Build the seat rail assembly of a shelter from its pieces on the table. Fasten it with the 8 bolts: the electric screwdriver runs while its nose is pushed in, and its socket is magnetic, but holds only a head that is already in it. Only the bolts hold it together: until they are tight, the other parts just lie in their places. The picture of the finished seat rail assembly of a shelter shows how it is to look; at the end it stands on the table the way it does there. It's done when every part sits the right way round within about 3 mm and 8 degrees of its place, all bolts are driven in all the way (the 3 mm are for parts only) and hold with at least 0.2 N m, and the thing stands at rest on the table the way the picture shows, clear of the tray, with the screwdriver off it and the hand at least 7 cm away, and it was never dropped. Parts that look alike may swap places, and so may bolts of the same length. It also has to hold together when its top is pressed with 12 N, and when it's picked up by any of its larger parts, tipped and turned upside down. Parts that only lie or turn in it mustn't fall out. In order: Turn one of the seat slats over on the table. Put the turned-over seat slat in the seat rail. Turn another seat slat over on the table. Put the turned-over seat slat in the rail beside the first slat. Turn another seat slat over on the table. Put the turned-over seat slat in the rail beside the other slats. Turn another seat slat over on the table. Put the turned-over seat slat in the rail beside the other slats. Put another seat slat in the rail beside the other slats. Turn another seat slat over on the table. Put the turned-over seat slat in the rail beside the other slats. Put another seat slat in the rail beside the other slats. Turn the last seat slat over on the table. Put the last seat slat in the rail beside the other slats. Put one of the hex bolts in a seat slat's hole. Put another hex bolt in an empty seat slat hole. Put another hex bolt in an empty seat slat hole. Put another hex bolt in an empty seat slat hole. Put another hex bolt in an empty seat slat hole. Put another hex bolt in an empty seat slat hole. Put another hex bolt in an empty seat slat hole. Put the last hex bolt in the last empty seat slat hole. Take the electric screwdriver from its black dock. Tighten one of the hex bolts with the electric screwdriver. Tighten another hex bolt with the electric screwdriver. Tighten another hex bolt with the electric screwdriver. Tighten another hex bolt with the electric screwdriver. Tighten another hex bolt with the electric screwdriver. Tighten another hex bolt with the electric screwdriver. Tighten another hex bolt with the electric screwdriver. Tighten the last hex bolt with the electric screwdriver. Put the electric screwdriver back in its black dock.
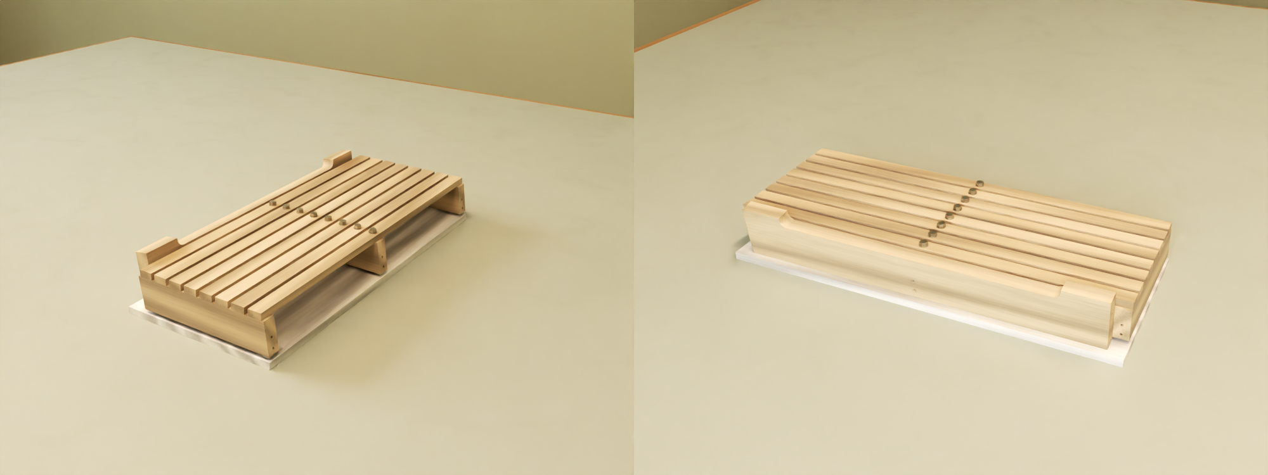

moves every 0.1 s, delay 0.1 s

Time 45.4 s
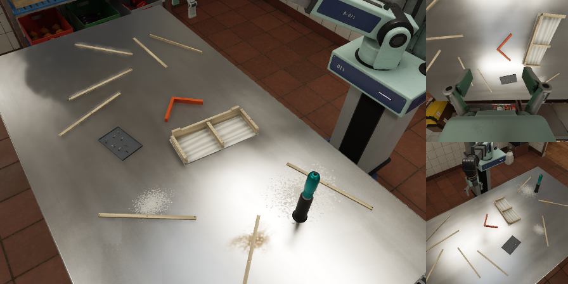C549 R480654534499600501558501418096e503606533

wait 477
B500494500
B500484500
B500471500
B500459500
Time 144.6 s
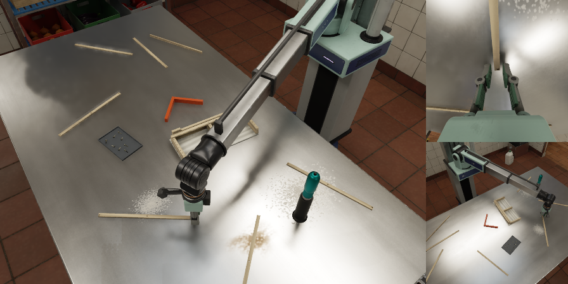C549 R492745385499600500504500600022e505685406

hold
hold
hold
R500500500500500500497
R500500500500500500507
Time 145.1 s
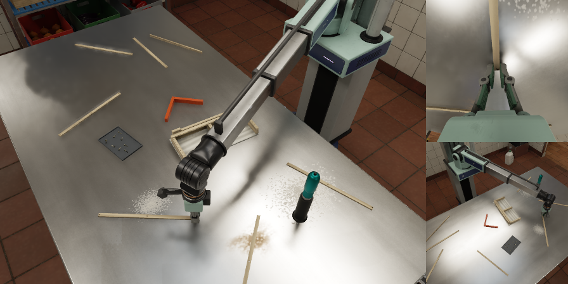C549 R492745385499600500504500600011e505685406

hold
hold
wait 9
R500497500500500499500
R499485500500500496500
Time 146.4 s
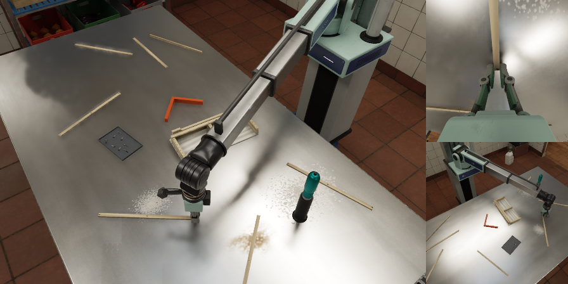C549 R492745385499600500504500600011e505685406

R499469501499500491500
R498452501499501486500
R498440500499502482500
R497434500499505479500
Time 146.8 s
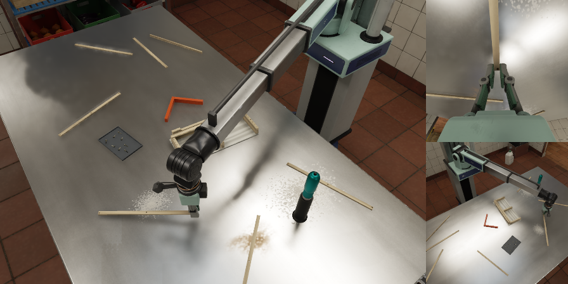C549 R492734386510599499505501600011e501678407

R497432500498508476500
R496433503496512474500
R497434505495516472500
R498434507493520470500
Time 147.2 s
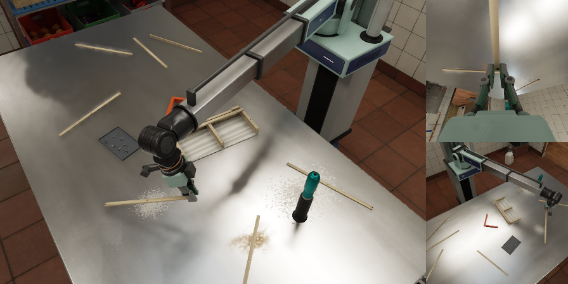C549 R491708386540591492518501598011e483657410

R500434508492523469500
R499436511489524469500
R499439513487525470500
R501445513484524470500
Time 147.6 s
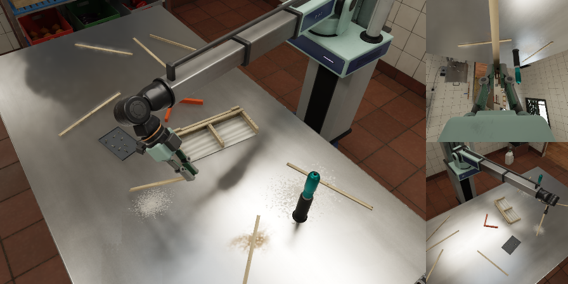C549 R490689389562574472541501591011e473650421

R503450513482523470500
R505458513479519470500
R505466513477515470500
R503479513475510469500
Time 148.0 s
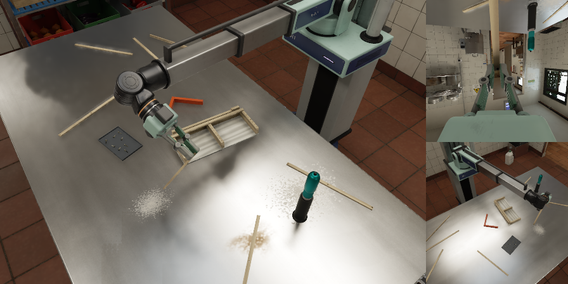C549 R492671394572536440564501577011e469652445

R503491512475505470500
R502501512476502472500
R502509511478501476500
R499514512483501481500
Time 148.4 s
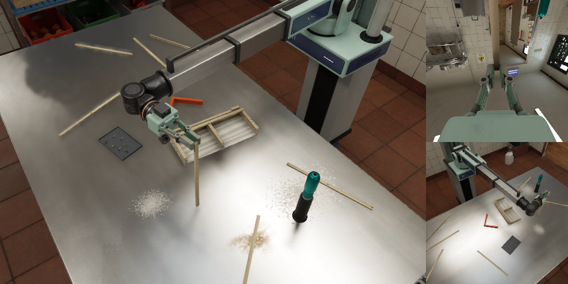C549 R492669397574498433567500574011e468667451

R495517514488500487500
R487516516496500495500
R481514518502500502500
R477512519506500507500
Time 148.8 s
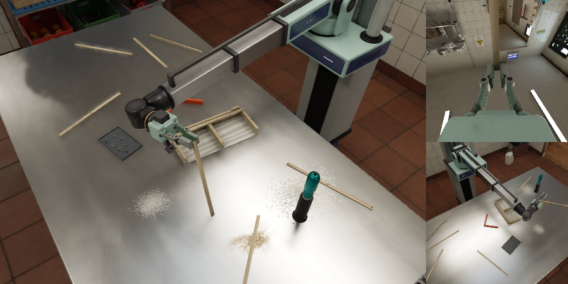C549 R489674403572481434568500574012e467683456

R476513520509500509500
R475514521511500511500
R472515524513500514500
R466519530518500519500
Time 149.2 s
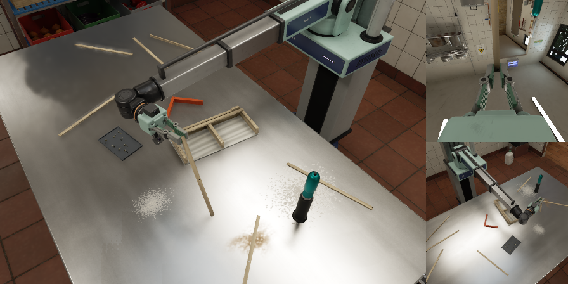C549 R482677409573494432568500574011e460680462

R461523537522500524500
R461527539525500528500
R463529537527500530500
R468534533528499531500
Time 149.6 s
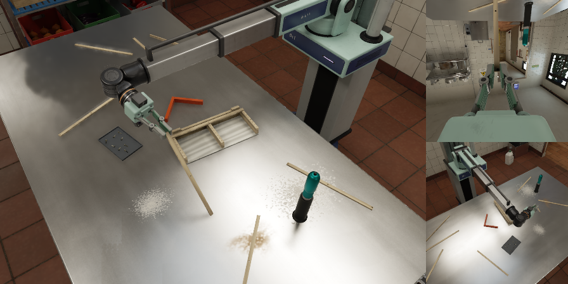C549 R469685421570530435568500574012e450670471

R470538529528500531500
R473542525528500531500
R475544521528500531500
R476548520529500531500
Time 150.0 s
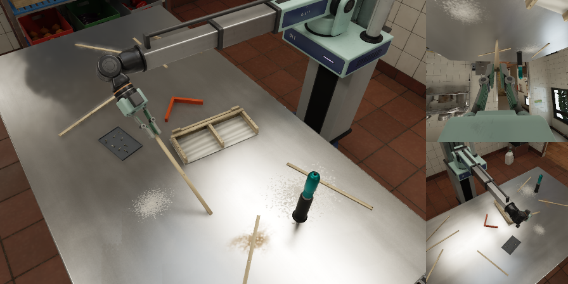C549 R458700432549575455567501574012e450659471

R477554519528500531500
R478560517527500530500
R480564514525500528500
R484563509521500523500
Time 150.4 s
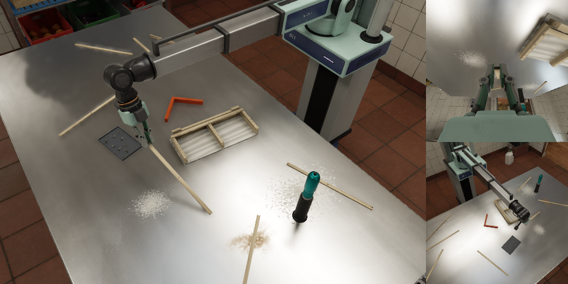C549 R451717437523595479567500574011e457662465

R488560506516500518500
R493553503511500513500
R497545502507500509500
R500533501504500505500
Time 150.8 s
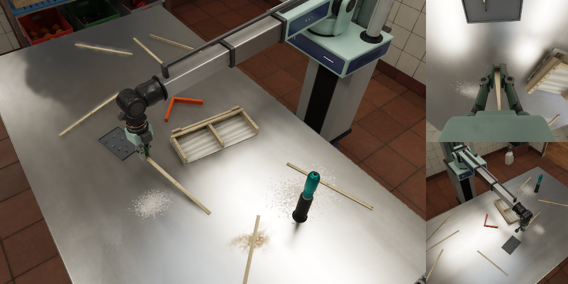C549 R447738440502600498567500574012e465679457

R501523501502500503500
R501513500
hold
R501502500
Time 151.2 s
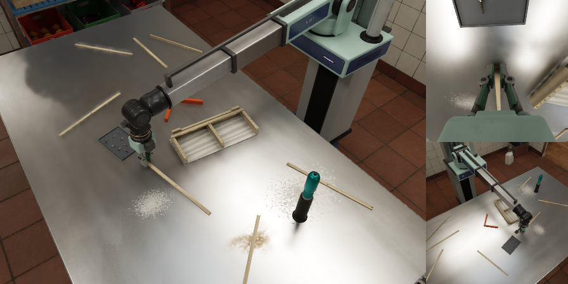C549 R447744440499600500567501574011e466685456

hold
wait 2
R500500500500500500515
R500500500500500500513
hold
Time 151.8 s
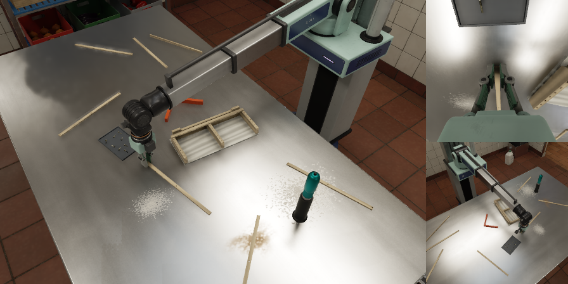C549 R447744440499600500567501574011e466685456

hold
hold
R503495497
R507490493
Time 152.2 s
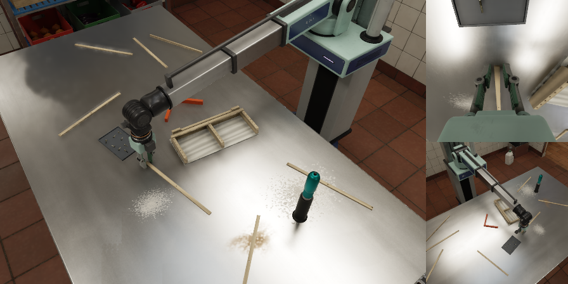C549 R448744440499600500567501574024e466685456

R518490484
R530494474500500500505
R540499465
R547502459
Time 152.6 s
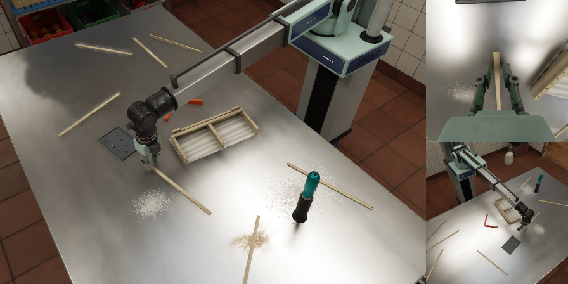C549 R454742434499600500567501574024e471682452

R547502458
R545501459500500500497
R540500463
R535499468
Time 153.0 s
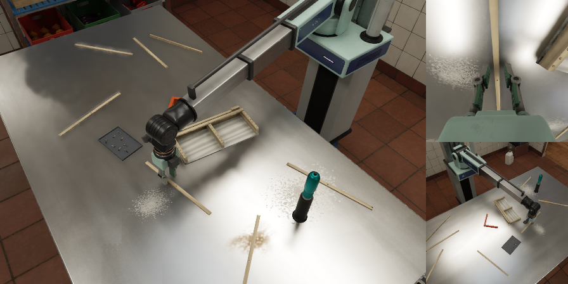C549 R470742420499600500567501574030e485683440

R527499476
R519499483
R511499490
hold
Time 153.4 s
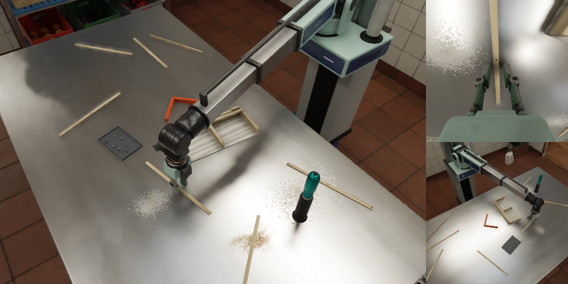C549 R479742411499600500567501574026e495682431

hold
hold
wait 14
R500501500500500500503
R500503500500500500503
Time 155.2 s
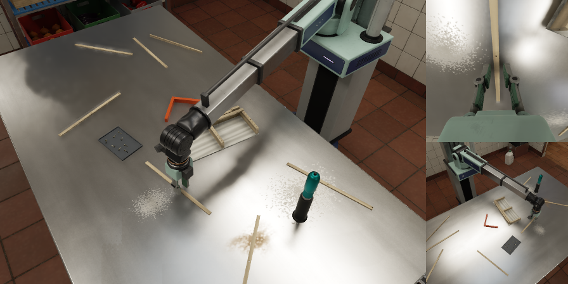C549 R479742411499600500567501574026e495682431

R500504499500500500497
R501505499
R501506499
R501506499
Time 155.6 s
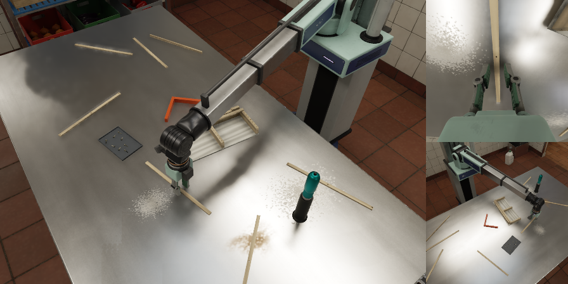C549 R480743411499600500567501574024e495683431

hold
R500503500
R500502500500500500485
hold
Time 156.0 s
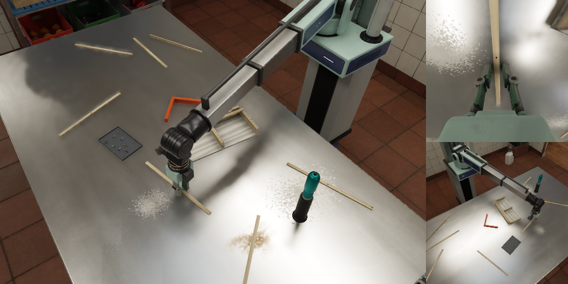C549 R480744411499600500567501574018e495685430

hold
hold
R500501500500500500496
R500501500500500500504
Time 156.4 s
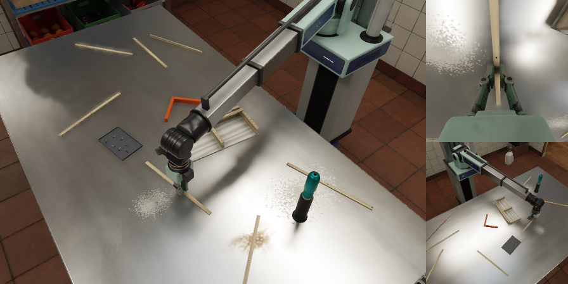C549 R480744411499600500567501574011e495685430

hold
hold
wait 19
R500497500
R500488500
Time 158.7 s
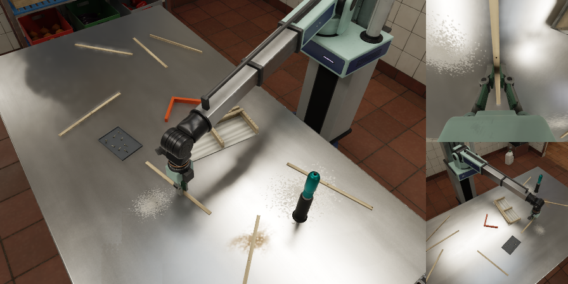C549 R480744411499600500567501574011e495685430

R502476503
R506464509
R509459518501497499500
R512462527502490498500
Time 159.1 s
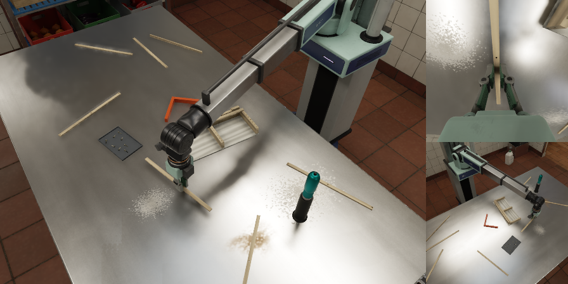C549 R481736412499600500567501574011e497676433

R514470536503481497500
R518480544505473497500
R522488552506469497500
R524492559507468497500
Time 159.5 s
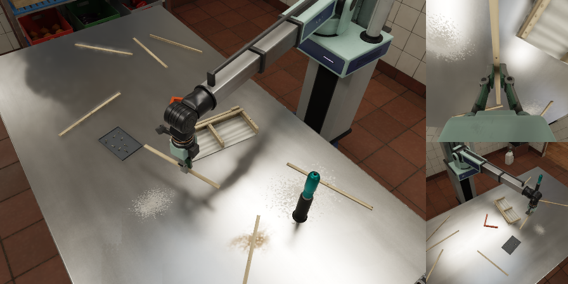C549 R486726425501600504548496587011e501669444

R525494562507468498500
R525494562507469498500
R526495560507469499500
R527494558508469499500
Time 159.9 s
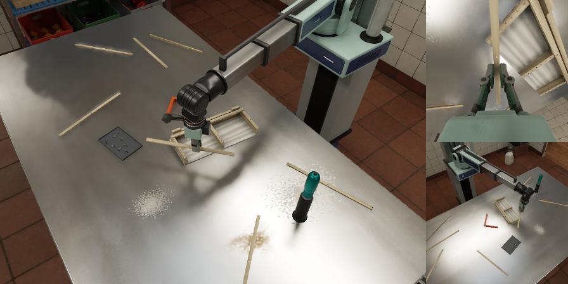C549 R494724446501599512513488598011e511667459

R528494558508469500500
R528493560507468501500
R526495558507469502500
R522500551506471502500
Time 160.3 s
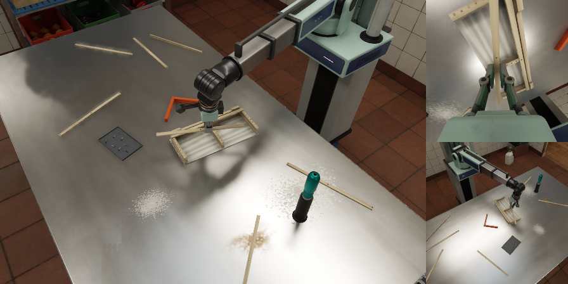C549 R504722466494598520477479595011e525666475

R516509539505477502500
R511520528504486501500
R506525518
R503524510
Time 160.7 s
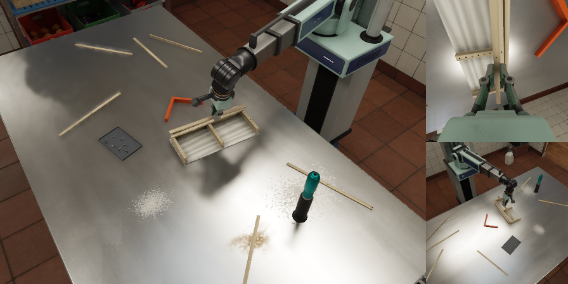C549 R509725479487596523455473585011e533671485

R501517505
R501509502
hold
hold
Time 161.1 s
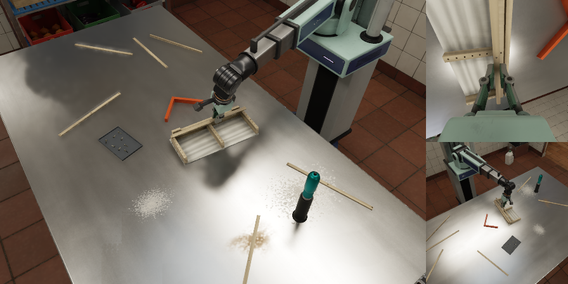C549 R509731481487596524454473584011e533674486

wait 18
R500501500
R500503499
R500506499
R500507499
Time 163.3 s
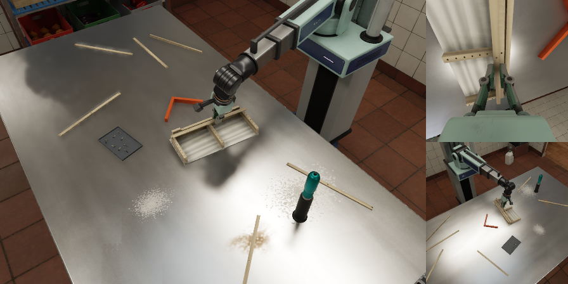C549 R509732481487596524454473585011e533675486

R499507500
R499506500
R500505500
R500504500
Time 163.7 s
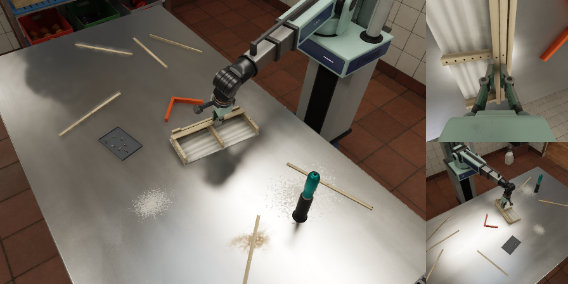C549 R509734481487596524454473585011e533677486

R500503500
hold
hold
hold
hold
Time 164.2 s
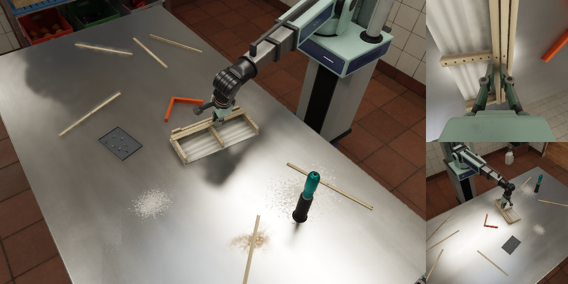C549 R509735481487596524454473585011e533678486

hold
hold
hold
R500501500500500500515
R500501500500500500506
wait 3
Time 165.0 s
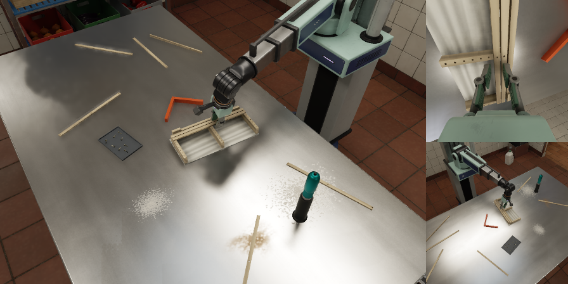C549 R509735481487596524454473585016e533678486

hold
R500499500
R500498500
R500495500500500500505
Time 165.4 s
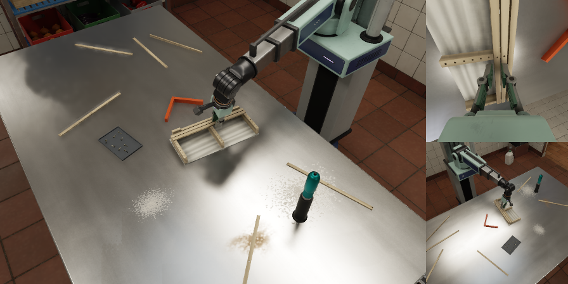C549 R509735481487596524454473585017e533678486

R500493500
R500492500
R499494500
hold
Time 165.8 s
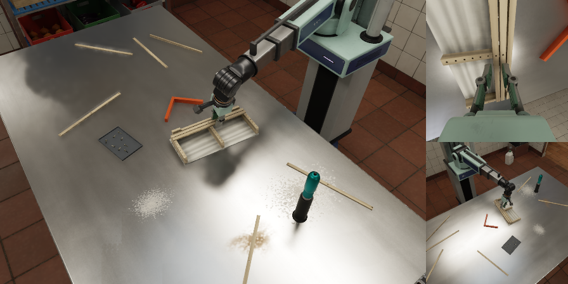C549 R509733481487596524454473585022e533676486

hold
hold
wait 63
R501499500
R502492499
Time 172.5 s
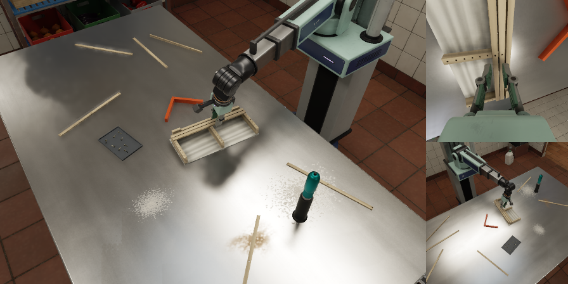C549 R509732481487596524454473585022e533675486

R505484497
R516482490498507499500
R530487482496515498504
R543496474495522498500
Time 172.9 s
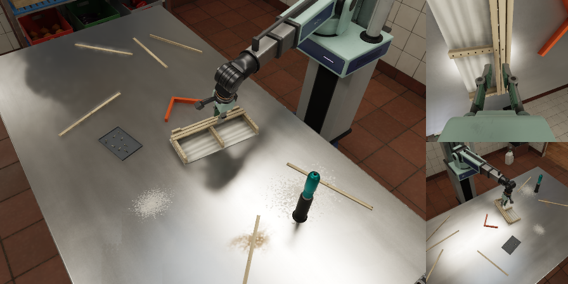C549 R512728479488597523457474587022e534672485

R551503469494526498500
R555508465494528499500
R556511464493529499506
R556511463493530499506
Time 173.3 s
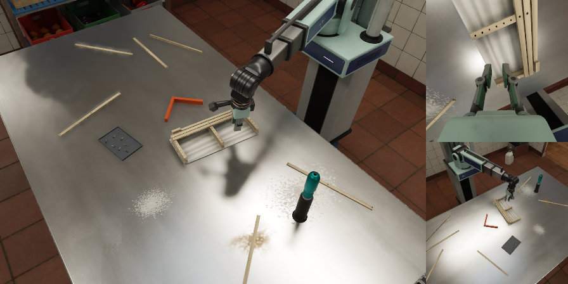C549 R529729468496598518485481597022e544671479

R556510463493530499503
R555511464493530500500
R555512466493529501500
R554511466493528501500
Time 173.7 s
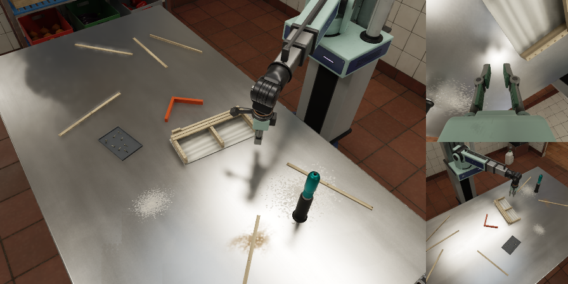C549 R551733454501600510524491597025e561674471

R553509466493527502500
R546507468494525502500
R539507472495521502500
R528505479496516501500
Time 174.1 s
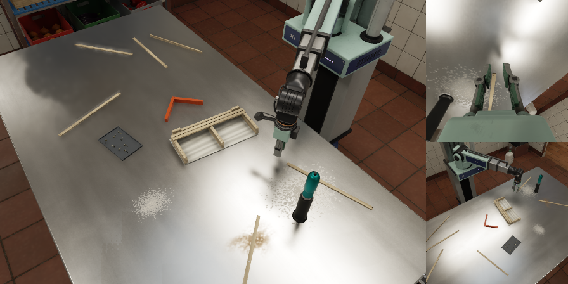C549 R567736443500600502551498586025e575677466

R520504485497511501504
R512502492
hold
hold
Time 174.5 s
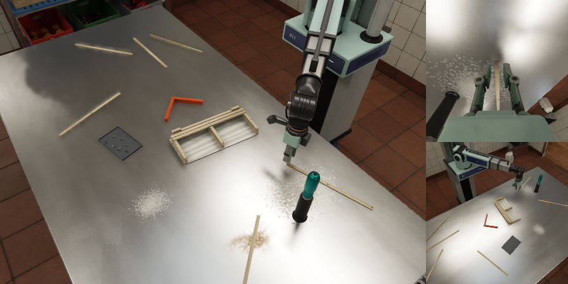C549 R572737439499600500559501581029e580677463

hold
R500500500500500500497
hold
hold
hold
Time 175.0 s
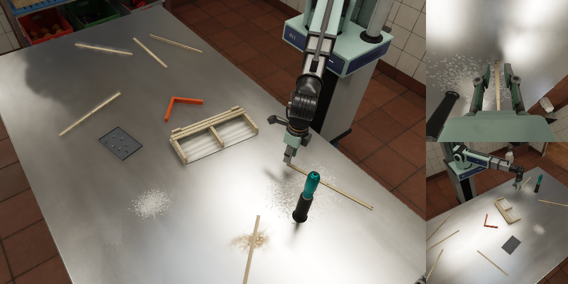C549 R573737439499600500559501581025e580677464

hold
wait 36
R500501500500500500503
R500506500500501500503
R501510500500501500497
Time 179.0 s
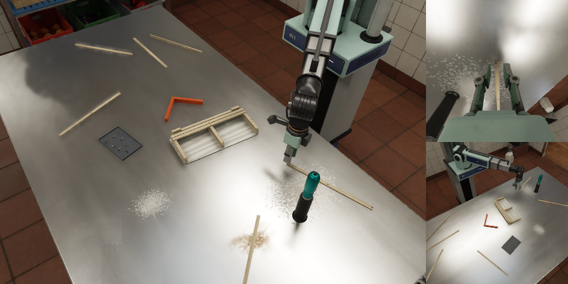C549 R573737439499600500559501581026e580678464

R501513499
R500512499
R500511499500500500507
R500510500
